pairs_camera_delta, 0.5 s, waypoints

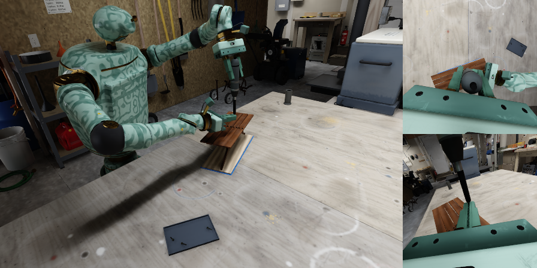R 125 -67 952, 85 -16 51, 53 38 -76, 2. L 126 -216 869, 27 95 13, -85 30 -44, 31. Base. Camera 601, -6 -87 -48

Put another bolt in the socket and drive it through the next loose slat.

R: position x=+0 y=-1 z=-1 rotation rx=+0.5 ry=+0.1 rz=+0.0 grip=-2 | L: position x=-2 y=+0 z=+0 rotation rx=+0.1 ry=-0.1 rz=+0.3 grip=-31 | base forward=+0 left=+0 turn_left=+0.0
